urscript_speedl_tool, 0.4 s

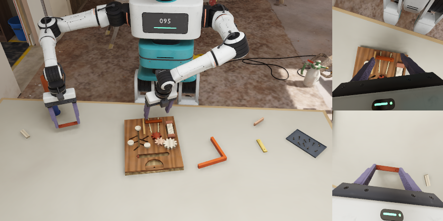R -451 914 961, 3 100 -7, -95 0 -30, 85. L -42 893 1006, -16 94 31, 91 2 42, 96. Base. Camera 975, 0 66 75, 100 0 0

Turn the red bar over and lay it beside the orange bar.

speedl(in_tool([0.098, -0.189, -0.045, 0.21, 0.57, -0.99]), a=5) # right
rq_move(93) # right
speedl(in_tool([0.018, 0.043, -0.067, 0.58, 1.09, -0.85]), a=5) # left
rq_move(58) # left
set_base([0.000, 0.000, 0.000])
